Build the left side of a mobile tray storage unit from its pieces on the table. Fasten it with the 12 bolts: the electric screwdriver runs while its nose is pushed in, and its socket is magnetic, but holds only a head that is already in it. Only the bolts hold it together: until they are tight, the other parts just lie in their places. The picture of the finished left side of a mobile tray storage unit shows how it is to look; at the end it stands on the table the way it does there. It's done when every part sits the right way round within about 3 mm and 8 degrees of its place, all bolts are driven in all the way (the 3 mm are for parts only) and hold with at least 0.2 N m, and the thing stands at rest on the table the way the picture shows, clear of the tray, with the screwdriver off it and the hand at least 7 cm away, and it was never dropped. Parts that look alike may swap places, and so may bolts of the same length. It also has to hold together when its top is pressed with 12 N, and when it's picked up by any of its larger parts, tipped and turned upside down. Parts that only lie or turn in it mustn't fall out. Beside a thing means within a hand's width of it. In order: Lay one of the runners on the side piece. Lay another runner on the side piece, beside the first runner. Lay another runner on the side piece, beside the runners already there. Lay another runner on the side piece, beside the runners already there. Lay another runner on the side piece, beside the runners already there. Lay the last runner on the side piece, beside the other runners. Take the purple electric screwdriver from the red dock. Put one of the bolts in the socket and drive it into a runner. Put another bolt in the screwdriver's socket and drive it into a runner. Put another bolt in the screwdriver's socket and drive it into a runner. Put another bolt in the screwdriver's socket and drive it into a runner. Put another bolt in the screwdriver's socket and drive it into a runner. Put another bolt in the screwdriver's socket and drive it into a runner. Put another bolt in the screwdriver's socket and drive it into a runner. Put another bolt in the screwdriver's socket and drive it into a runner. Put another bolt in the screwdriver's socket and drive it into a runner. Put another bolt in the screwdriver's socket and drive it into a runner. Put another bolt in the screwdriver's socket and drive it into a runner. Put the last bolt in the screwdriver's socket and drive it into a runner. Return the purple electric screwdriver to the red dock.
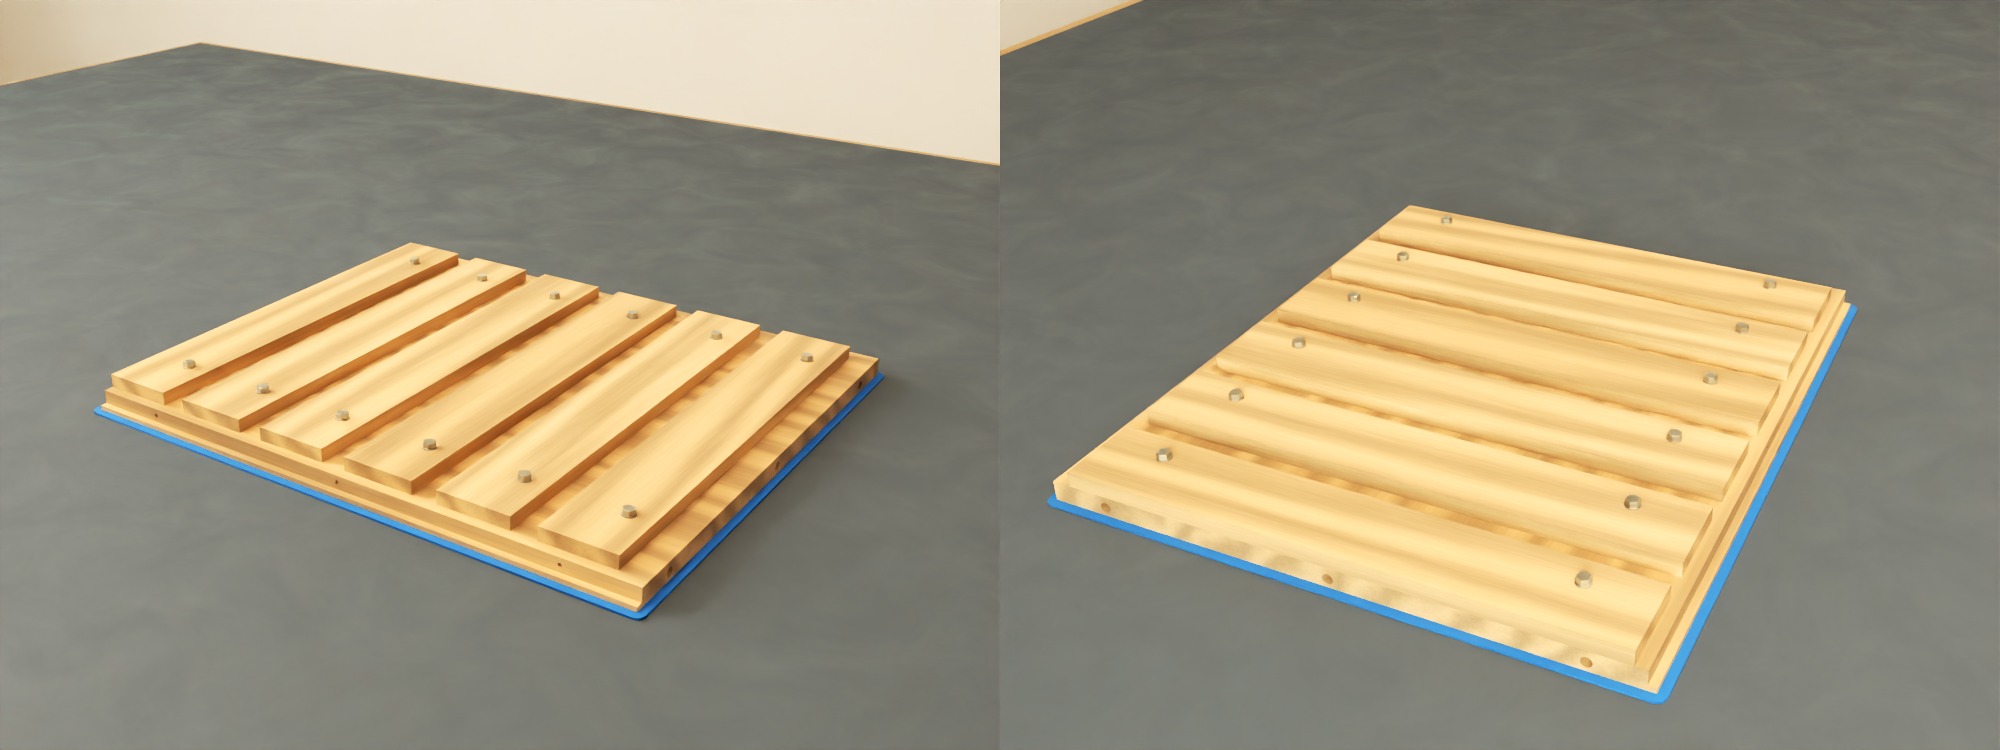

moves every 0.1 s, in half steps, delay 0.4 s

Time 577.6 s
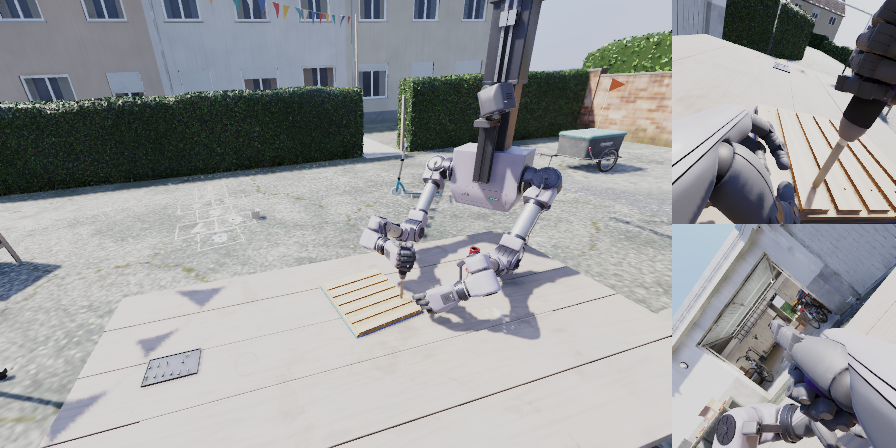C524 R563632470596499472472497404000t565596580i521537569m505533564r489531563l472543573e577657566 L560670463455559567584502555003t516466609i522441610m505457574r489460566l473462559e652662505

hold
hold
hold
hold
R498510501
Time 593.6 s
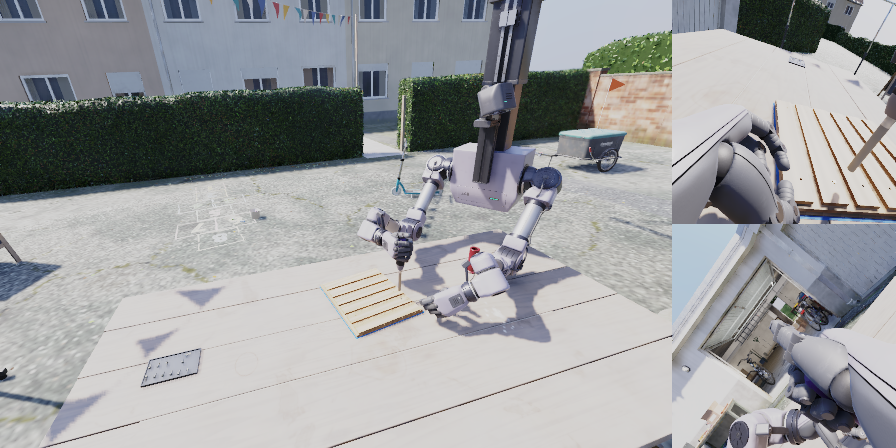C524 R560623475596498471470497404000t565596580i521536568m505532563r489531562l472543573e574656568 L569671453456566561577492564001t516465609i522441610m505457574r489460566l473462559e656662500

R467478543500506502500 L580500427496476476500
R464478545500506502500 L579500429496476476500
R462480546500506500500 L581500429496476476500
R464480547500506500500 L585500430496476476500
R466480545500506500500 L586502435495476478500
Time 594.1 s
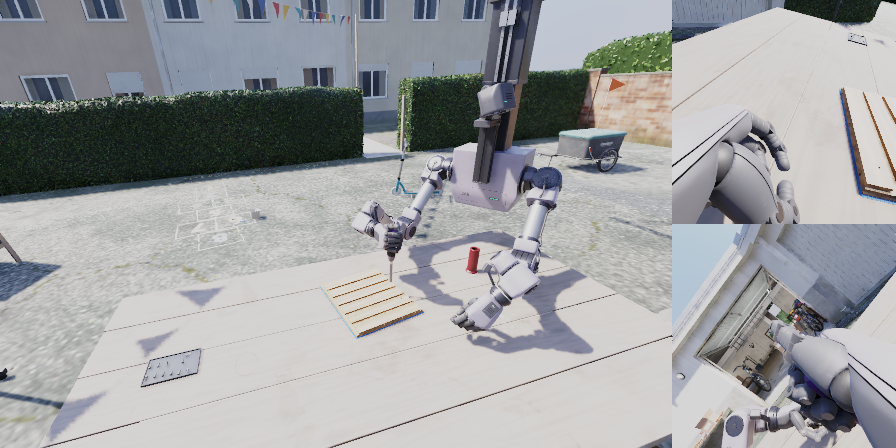C524 R552618485594498466465497406000t565596580i521536568m505532563r489531562l472543573e567657577 L590671432460577550558478579001t516465609i522441610m505457574r489460566l473462559e665660490

R469480544500506502500 L587502439495476478500
R466480545500506502500 L588502441495474478500
R466480545500506500500 L588502445495474480500
R464478545500506500500 L588500445495474480500
R464478545500506500500 L589498446493476480500
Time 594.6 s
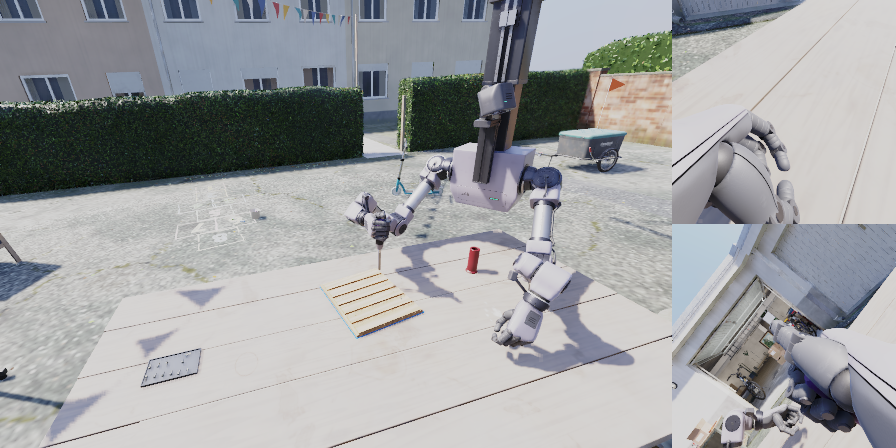C524 R544613495592498460460497408000t565596580i521536568m505532563r489531562l472543573e559656590 L610672416466585540537473589001t516465609i522441610m505457574r489460566l473462559e674657482

R464478545500506502500 L593496449493476480500
R465478543500506502500 L596500451492474482500
R467478543500506500500 L597502456492472482500
R466478545500506500500 L599502456490472481500
R466480545500504500500 L596502460490474481500
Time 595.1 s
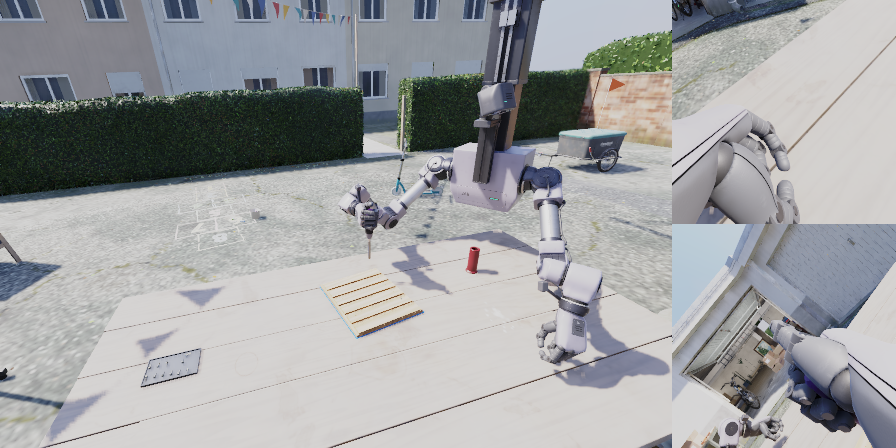C524 R534608508589498454454496411000t565596580i521536568m505532563r489531562l472543573e552652604 L636672399475593527508474596001t516465609i522441610m505457574r489460566l473462559e684655476

R467480543500504502500 L596502460490472481500
R470482540500506502500 L596502460488472481500
R471484534500506500500 L601502459488472483500
R476488531500504500500 L599502465488474483500
R480488524 L592502469488476483500
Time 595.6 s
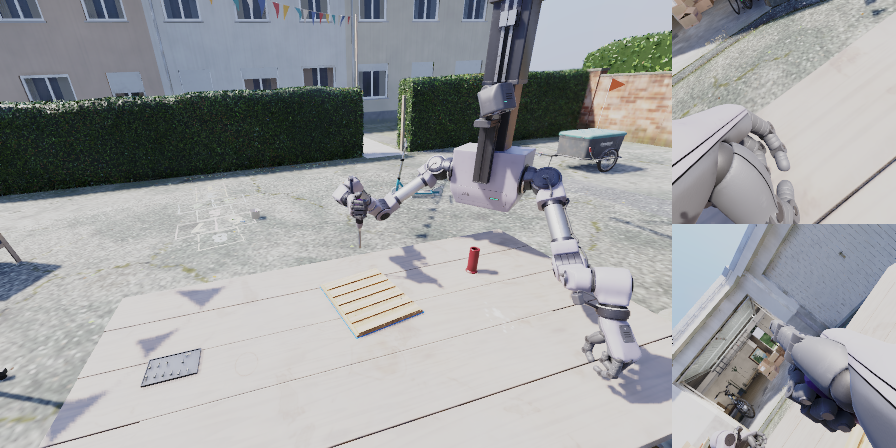C524 R526603519587498450450496413000t565596580i521536568m505532563r489531562l472543573e546646617 L659673388484597516483481597001t516465609i522441610m505457574r489460566l473462559e695653473

R486490517502502500500 L572504476489480485500
R486492513 L551504484492484490500
R491494512500502500500 L531502491495490495500
R494496507 L515500496
hold
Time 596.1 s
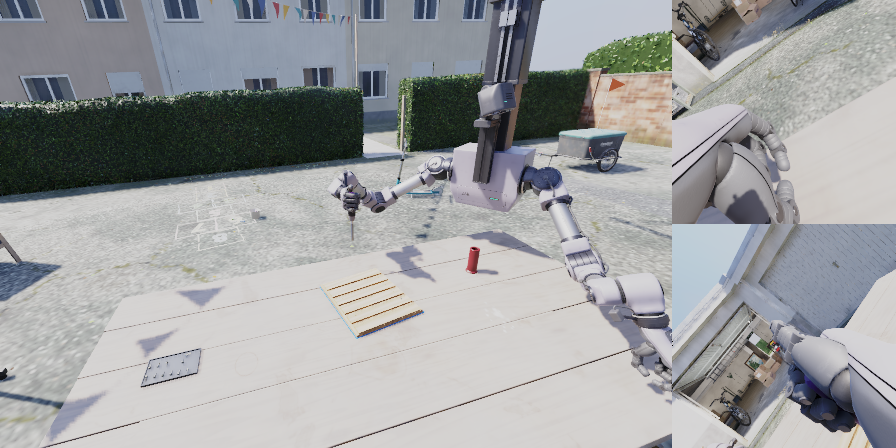C524 R520599527585498447447496415000t565596580i521536568m505532563r489531562l472543573e543641625 L684673378496600503459495591001t516465609i522441610m505457574r489460566l473462559e704651471

hold
hold
R500498500501500502500
B501500499
B508496491
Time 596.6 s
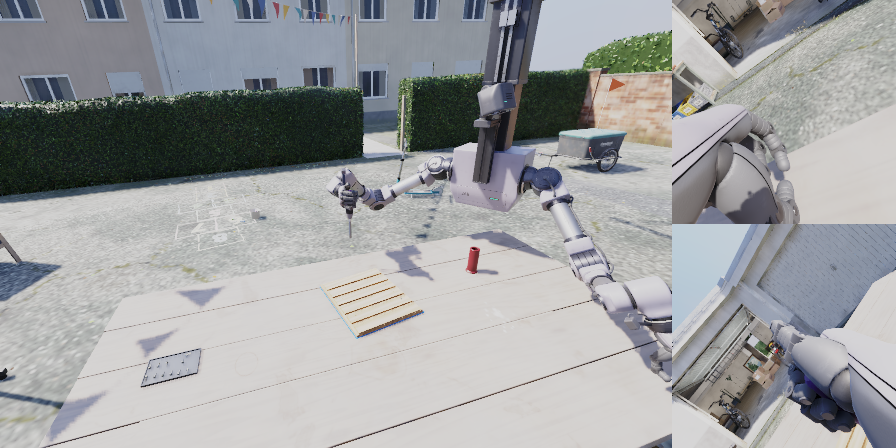C524 R519598528584498446446496416000t565596580i521536568m505532563r489531562l472543573e543639627 L690673376500600500453500588001t516465609i522441610m505457574r489460566l473462559e705651471

B521490477
B536482461
B546477449
B551474443
B551474444
